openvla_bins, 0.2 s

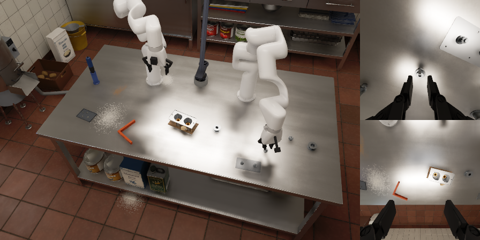R -119 -275 1607, 4 65 75, 96 19 -22, 89. L 487 138 1598, 4 65 76, -99 15 -7, 29. Camera 2156, -4 -65 -76

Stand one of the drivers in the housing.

128 128 128 128 128 128 255 128 131 135 128 130 129 37
